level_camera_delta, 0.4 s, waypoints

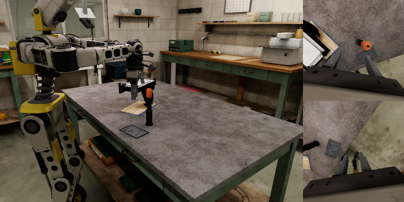R -77 299 959, -1 100 0, -10 0 -100, 33. L -54 305 1291, 20 98 2, 7 0 -100, 70. Base. Camera 1336, 0 32 95, 100 0 0

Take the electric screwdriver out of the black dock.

R500499500500499500500 L532505458500508493500 B500500500
